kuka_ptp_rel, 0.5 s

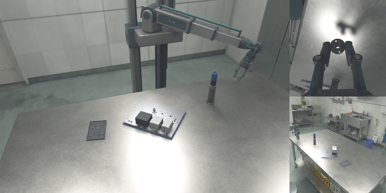R joints -49 78 153 151 -11 -95 -78, 529 483 43, -6 -35 -94, 79 56 -26, 30. Torso joints 690. Base. Camera 1682 -464 831, -80 19 -57, 25 97 -4

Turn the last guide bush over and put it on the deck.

PTP_REL {A1 -5.41, A2 -2.42, A3 11.7, A4 11.8, A5 -17.45, A6 -5.04, A7 7.47}
GRIP(21.6)
